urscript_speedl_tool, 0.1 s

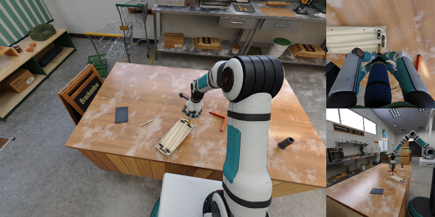R 186 750 546, 1 100 3, 100 -1 -7, 26, tips 0 -27 146, 20 -8 146, 10 14 145, -13 14 146, -24 -9 146. Base. Camera 900, 0 78 62, 100 0 0

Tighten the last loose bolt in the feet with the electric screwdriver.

speedl(in_tool([0.003, 0.001, 0.001, 0.00, 0.00, 0.00]), a=5)
rq_move(236)
set_thumb([0.000, 0.000, 0.000])
set_index([0.000, 0.000, 0.000])
set_middle([0.000, 0.000, 0.000])
set_ring([0.000, 0.000, 0.000])
set_little([0.000, 0.000, 0.000])
set_base([0.000, 0.000, 0.00])
